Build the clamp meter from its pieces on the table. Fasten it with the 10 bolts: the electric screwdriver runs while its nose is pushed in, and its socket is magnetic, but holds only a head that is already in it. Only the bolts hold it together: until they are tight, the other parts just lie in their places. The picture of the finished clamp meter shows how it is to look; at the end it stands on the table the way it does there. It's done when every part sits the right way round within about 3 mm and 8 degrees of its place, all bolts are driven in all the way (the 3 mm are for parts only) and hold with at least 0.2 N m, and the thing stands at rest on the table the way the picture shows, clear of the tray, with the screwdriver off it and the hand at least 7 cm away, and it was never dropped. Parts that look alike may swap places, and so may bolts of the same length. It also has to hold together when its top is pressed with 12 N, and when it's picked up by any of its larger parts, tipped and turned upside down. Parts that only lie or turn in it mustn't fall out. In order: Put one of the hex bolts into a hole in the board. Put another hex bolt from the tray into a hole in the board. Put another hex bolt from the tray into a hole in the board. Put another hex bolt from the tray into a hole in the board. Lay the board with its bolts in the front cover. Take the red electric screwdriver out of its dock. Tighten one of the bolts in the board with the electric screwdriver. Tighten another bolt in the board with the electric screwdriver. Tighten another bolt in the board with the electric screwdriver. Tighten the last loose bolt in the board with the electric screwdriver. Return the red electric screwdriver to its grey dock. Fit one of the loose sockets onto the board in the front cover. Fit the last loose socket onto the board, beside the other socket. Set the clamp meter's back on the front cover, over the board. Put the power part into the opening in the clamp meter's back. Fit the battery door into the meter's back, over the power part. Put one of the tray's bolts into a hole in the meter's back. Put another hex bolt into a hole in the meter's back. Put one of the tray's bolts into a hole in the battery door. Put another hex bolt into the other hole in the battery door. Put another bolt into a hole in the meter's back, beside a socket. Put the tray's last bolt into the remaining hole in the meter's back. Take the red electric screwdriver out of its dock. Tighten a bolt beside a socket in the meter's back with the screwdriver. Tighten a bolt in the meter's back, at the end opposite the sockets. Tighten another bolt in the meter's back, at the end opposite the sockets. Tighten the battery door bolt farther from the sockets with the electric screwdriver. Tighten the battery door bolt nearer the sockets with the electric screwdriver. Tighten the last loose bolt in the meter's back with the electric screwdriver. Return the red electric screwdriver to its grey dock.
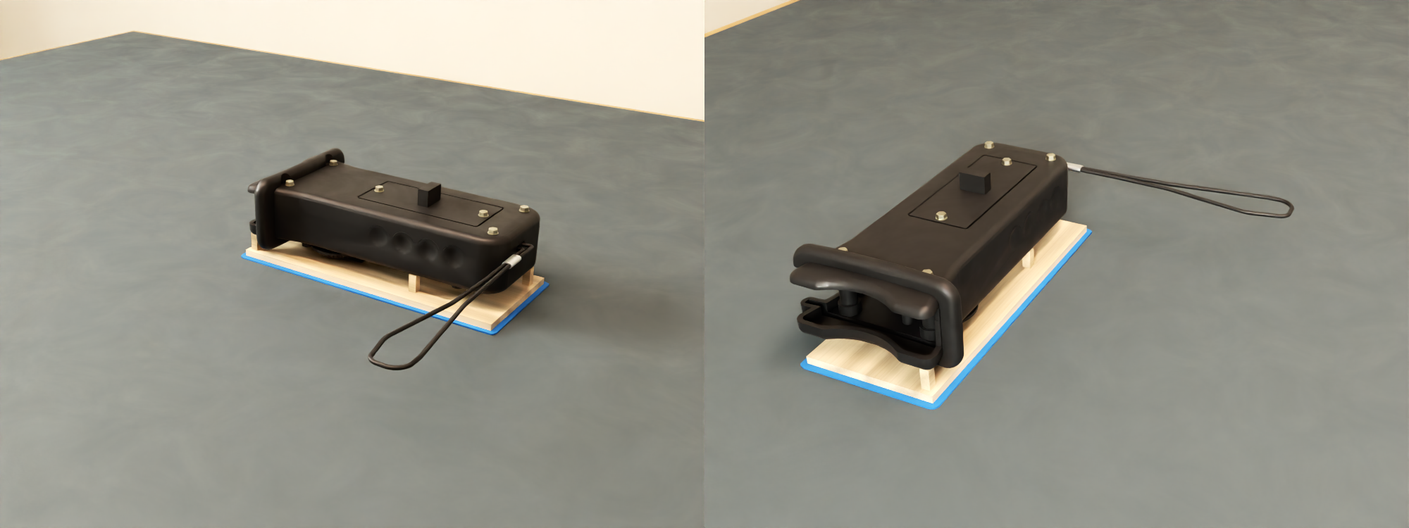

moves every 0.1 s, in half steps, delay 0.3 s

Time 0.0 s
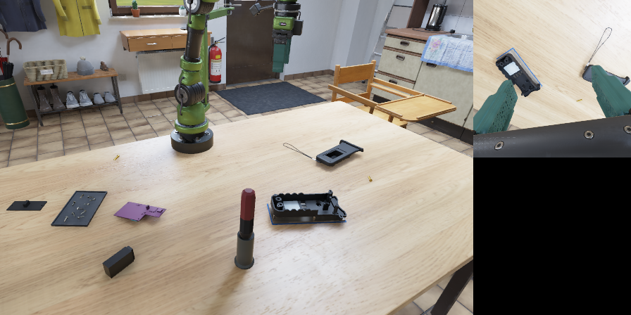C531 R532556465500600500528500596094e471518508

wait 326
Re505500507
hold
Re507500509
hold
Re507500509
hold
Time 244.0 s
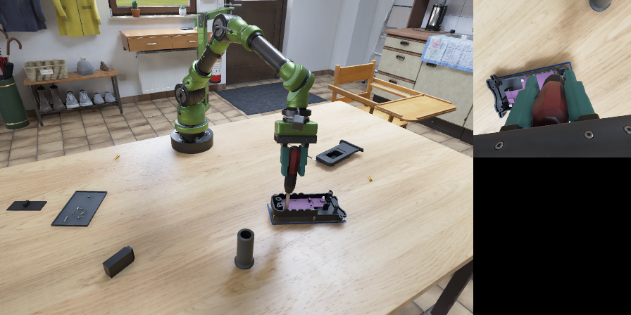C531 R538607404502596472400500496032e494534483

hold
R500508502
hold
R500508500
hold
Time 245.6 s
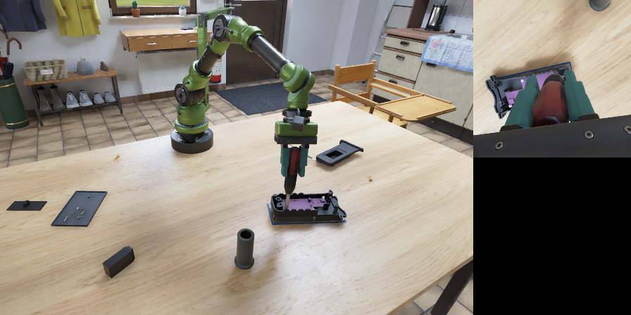C531 R538608404501596472400500497032e494534483

hold
R500514502
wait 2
R500516500
hold
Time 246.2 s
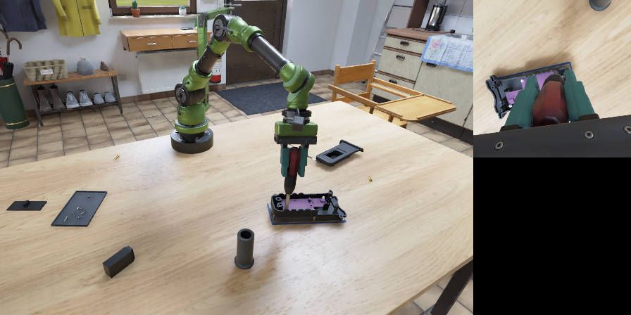C531 R538608404501596471400500497032e494534483

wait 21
R500514500
R500506500
R502498500
R502494500
R502494500
R500492500
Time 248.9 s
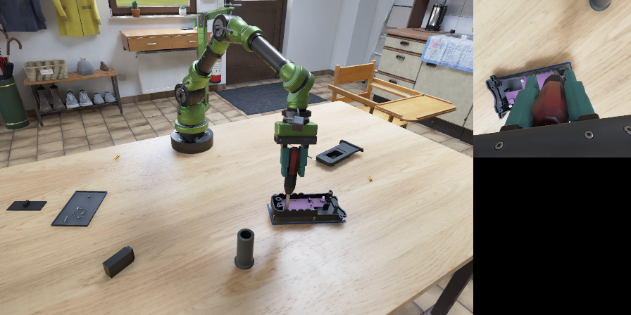C531 R538608404501596472400500497032e494534483

R500490500
R500492500
R500498500
R500502500
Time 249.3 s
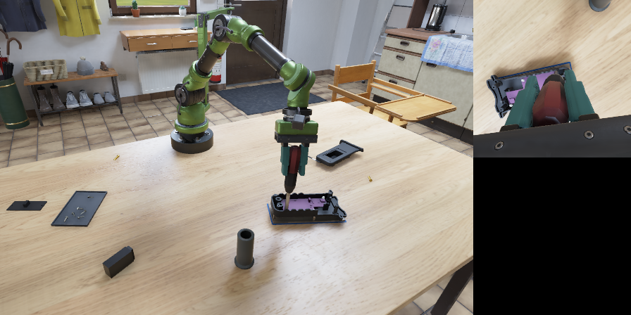C531 R538607404501596472400500497032e494534483

R500502500
R500502500
R500504500
R502504500
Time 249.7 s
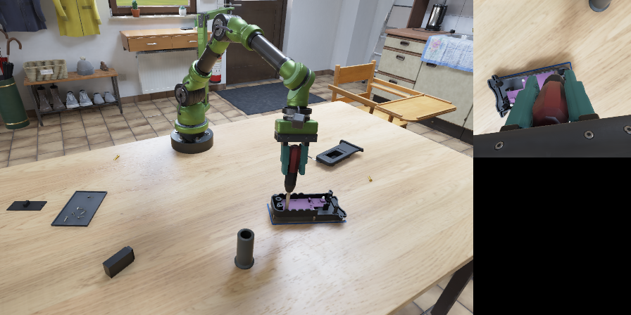C531 R538606404501596472400500497032e494534483

hold
R500506502
R500508502
R500508500
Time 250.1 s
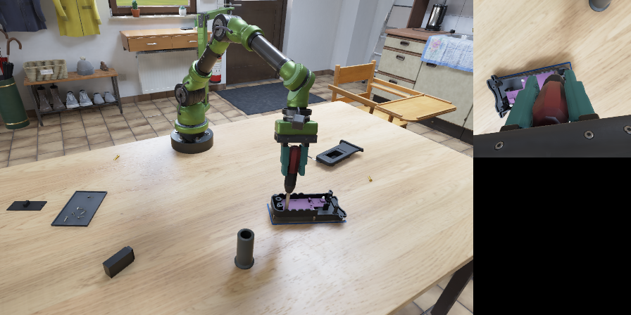C531 R538607404501596472400500497032e494534483

R500508500
hold
hold
R500508500
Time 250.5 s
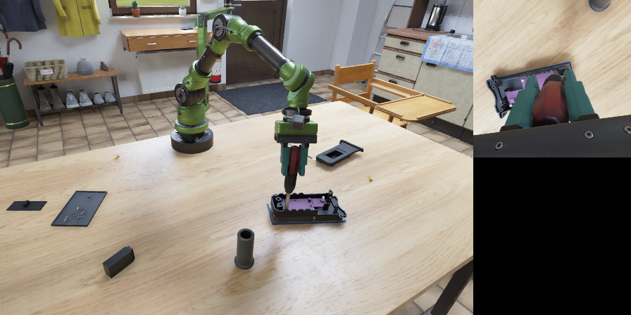C531 R538607404501596471400500497032e494534483

hold
R500510500
hold
R500510502
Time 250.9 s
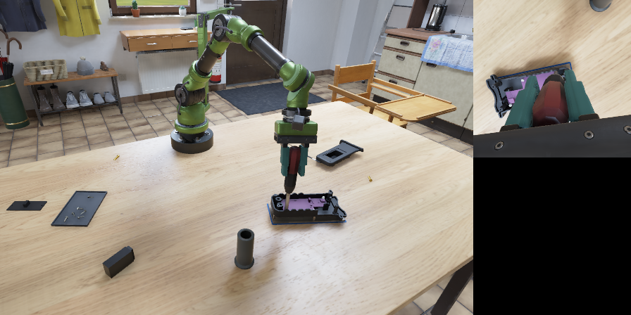C531 R538607404501596472400500496032e494534483

hold
R500510502
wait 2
R500512500
hold
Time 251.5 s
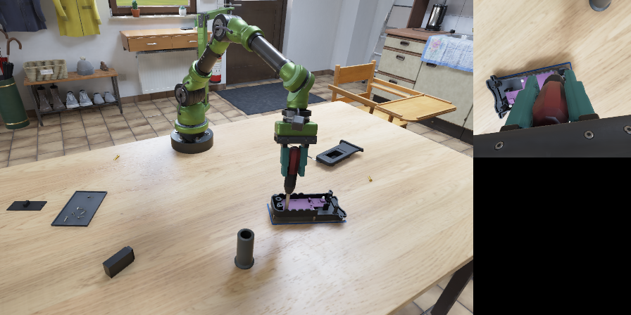C531 R538608404501596471400500497032e494534483

hold
R500512500
hold
R500512502
R500514502
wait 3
R500514500
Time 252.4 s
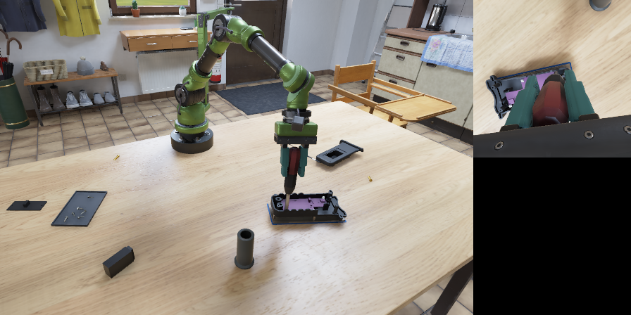C531 R538608404501596471400500497032e494534483

hold
hold
R500516500
hold
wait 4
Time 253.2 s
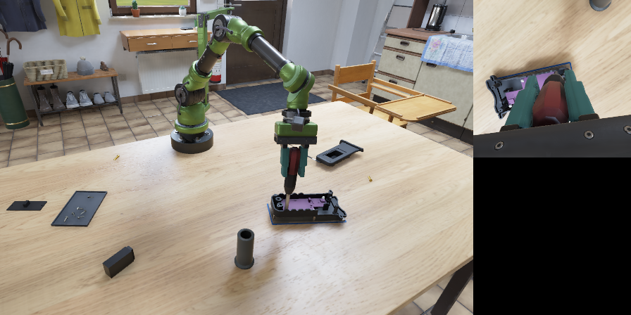C531 R538608404501596472400500497032e494534483

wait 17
R500510500
R500500500
R500494500498498498500
R500498500498492498500
R502478500500490500500
R502438500
R500434502
